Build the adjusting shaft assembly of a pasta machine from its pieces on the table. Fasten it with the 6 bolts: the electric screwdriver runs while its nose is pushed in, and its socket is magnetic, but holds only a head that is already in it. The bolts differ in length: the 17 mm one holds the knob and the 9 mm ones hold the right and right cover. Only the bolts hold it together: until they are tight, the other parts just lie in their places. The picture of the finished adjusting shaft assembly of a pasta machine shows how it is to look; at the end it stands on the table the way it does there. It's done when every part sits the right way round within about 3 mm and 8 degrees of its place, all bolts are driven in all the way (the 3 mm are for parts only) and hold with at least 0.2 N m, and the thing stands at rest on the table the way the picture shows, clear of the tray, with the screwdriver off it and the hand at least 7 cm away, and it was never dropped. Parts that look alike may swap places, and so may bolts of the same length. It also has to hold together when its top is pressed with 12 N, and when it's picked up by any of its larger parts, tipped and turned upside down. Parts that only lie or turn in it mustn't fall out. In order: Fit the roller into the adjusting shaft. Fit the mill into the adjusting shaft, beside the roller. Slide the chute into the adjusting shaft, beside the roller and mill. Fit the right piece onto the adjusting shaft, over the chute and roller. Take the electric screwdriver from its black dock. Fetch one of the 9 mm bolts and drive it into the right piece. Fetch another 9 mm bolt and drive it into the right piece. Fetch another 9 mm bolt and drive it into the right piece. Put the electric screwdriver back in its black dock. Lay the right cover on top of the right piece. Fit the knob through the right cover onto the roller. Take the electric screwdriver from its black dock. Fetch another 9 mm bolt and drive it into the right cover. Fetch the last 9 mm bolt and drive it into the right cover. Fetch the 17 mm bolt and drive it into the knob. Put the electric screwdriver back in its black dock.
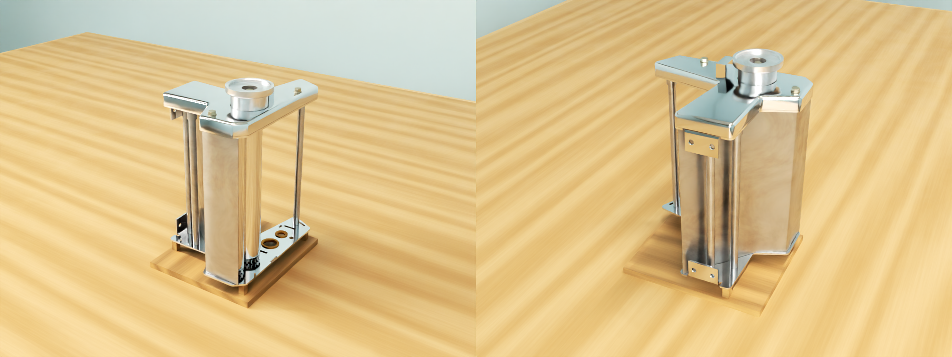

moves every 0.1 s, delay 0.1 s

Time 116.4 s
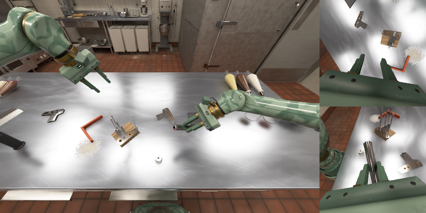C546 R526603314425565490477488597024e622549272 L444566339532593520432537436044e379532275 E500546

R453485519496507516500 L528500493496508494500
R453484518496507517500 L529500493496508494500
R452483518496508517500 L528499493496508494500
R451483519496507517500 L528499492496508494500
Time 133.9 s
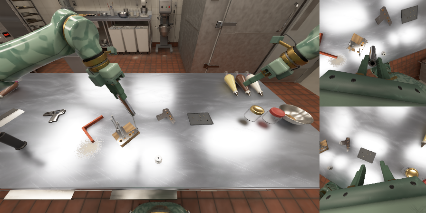C546 R598568348468588534580506560042e630530259 L464569326524597499588478459024e391534288 E500546

L496495496496481503500
L496494496496482503500
L496494497496482502500
L496494497496481502500
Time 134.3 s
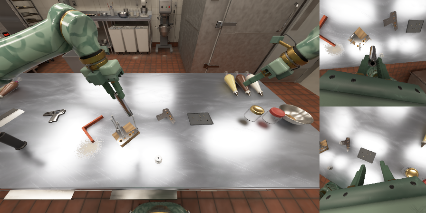C546 R598568348468588534580506560042e630530259 L462567325520598499597480486024e391533288 E500546

L496495497497481503500
L496495497497482503500
L496495497497482502500
L495494497497481502500
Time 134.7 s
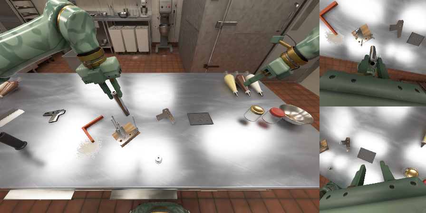C546 R598568348468588534580506560042e630530259 L460566324516599500598484514024e392532288 E500546

L495494496497481502500
L496494496497481502500
L496495497498481503500
L496495497498482503500
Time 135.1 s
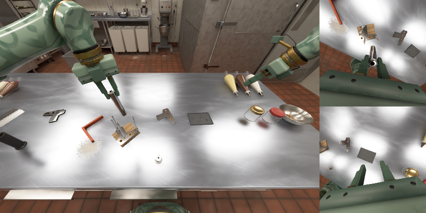C546 R598568348468588534580506560042e630530259 L458564323513599500590488542024e391531287 E500546

L496495497498482502500
L496494496498481502500
L496494497498481502500
L496494497498481503500
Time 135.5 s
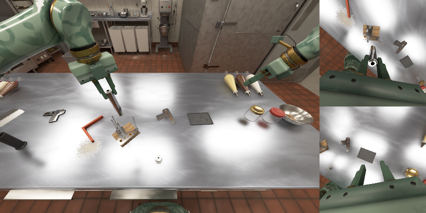C546 R598568348468588534580506560042e630530259 L456562322509600500576493565024e391530287 E500546

L496494496499481503500
L496494496499481502500
L495494496499481502500
L495494497499481503500
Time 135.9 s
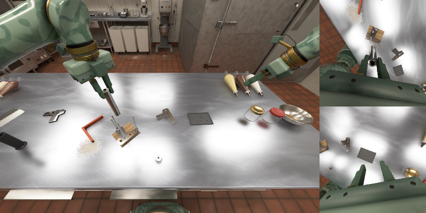C546 R598568348468588534580506560042e630530259 L454561321506600500557497582024e391529287 E500546

L496495497499482503500
L497500497499483502500
L497507497500483502500
L497516498500488502500
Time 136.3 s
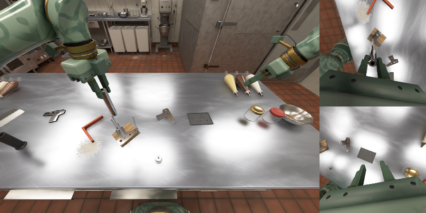C546 R598568348468588534580506560042e630530259 L452560320501600499530500595024e391528287 E500546

L499523499
L500518499
L500507499
R501499499
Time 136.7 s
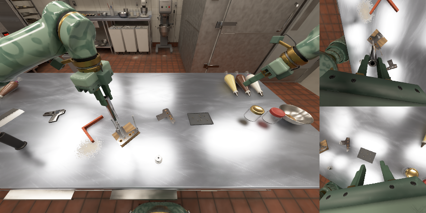C546 R598568348468588534580506560042e630530259 L452568319500600499523501597024e391533287 E500546

hold
hold
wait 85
L500499499
L500502499
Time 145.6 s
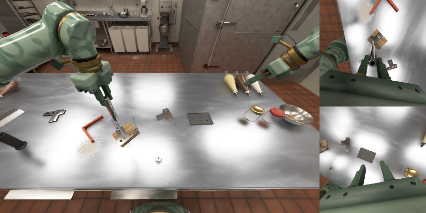C546 R598568348468588534580506560042e630530259 L452568319500600499523501597024e391534287 E500546

L500504500
L500504500
L500504499
L500505499
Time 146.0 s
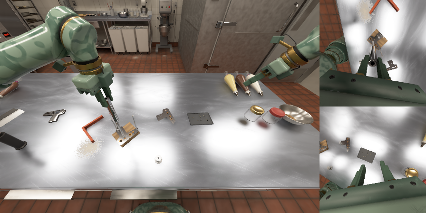C546 R598568348468588534580506560042e630530259 L452570320500600499523501597024e390535287 E500546

L500505500
L500504500
L500504499
L501503498501500501500
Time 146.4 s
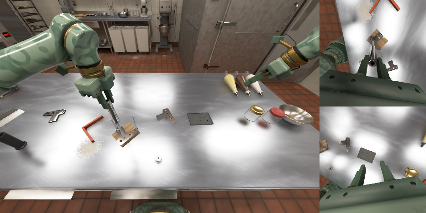C546 R598568348468588534580506560042e630530259 L452573320500600499523501597024e390536287 E500546

L503500497503500502500
L504499496504500503500
L503499495504500503500
L503499495503500503500
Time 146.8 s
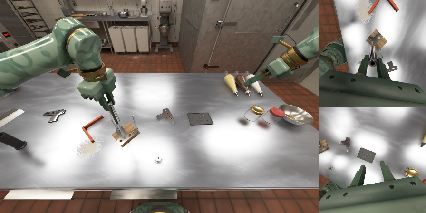C546 R598568348468588534580506560042e630530259 L453574319497600503523498597024e391537287 E500546

L503499496503500503500
L504499496503500503500
L504499496503500503500
L504499496503500503500
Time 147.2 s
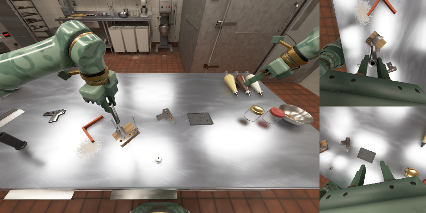C546 R598568348468588534580506560042e630530259 L454574317493600507523494597024e392536288 E500546

L503500496503500503500
L503501496503500503500
L502501497
L500501499500500500500
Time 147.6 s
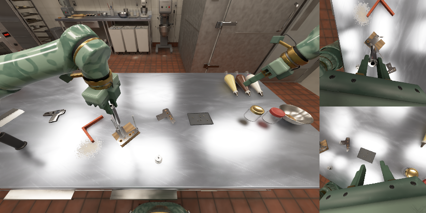C546 R598568348468588534580506560042e630530259 L455575316488599512524491597024e394535289 E500546

L498501501498500498500
L497501502497500497500
L497501502497500497500
L497500502498500497500
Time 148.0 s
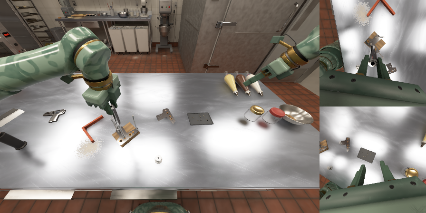C546 R598568348468588534580506560042e630530259 L455576316490599510524492597024e393536289 E500546

L497499502498500497500
L496499503497500497500
L496499503497500497500
L497499503498500497500
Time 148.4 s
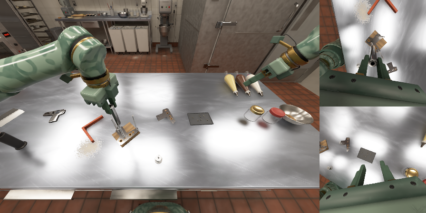C546 R598568348468588534580506560042e630530259 L454576317494600507523495597024e391538288 E500546

L497499503498500498500
L496499503498500497500
L497500503498500497500
L498502502
